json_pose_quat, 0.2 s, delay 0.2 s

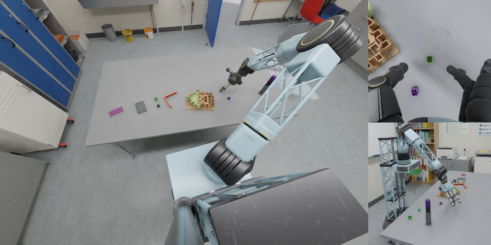R 691 -386 67, 32 18 -93, 52 -85 1, 96, tips 0 -66 176, 30 125 157, 0 54 178, -30 125 157. Base. Camera 3 186 878, 47 -13 -88, -26 -96 0
{"arm": {"position": [0.691, -0.386, 0.067], "rotation": [0.046, -0.946, -0.267, -0.180], "gripper": 0.096, "thumb": [0.000, -0.066, 0.176], "index": [0.030, 0.125, 0.157], "middle": [0.000, 0.054, 0.178], "ring": [-0.030, 0.125, 0.157]}, "base": [0.000, 0.000, 0.000]}

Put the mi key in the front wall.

{"arm": {"position": [0.699, -0.380, 0.068], "rotation": [0.031, -0.957, -0.269, -0.107], "gripper": 0.066, "thumb": [0.000, -0.052, 0.176], "index": [0.030, 0.124, 0.158], "middle": [0.000, 0.035, 0.161]}}
